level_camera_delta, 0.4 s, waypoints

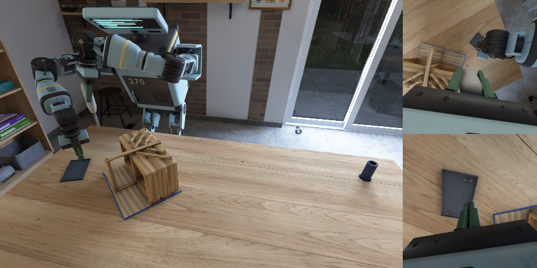R -564 637 796, 0 100 0, 83 0 55, 2. L -449 342 797, -20 97 -14, -60 -1 80, 33. Base. Camera 1468, 0 54 84, 100 0 0

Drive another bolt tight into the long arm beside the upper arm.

R501493501500535500502 L500499500500500500467 B500500500
